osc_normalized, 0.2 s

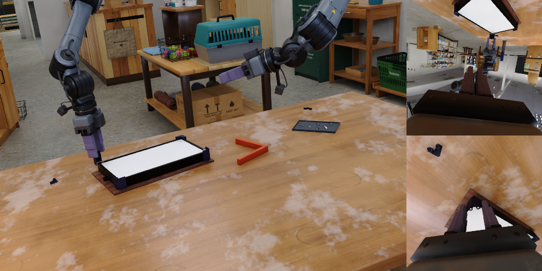R 397 -241 77, -2 6 -100, -98 -21 1, 36. L 226 129 266, 12 -94 -32, 99 10 6, 9. Base. Camera 1433 660 583, -83 -43 -35, -42 90 -10

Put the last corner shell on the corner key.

[0.001, 0.004, -0.063, -0.004, 0.009, -0.010, 0.30, 0.000, 0.000, 0.000, 0.000, 0.000, 0.000, 0.80, 0.000, 0.000, 0.000]
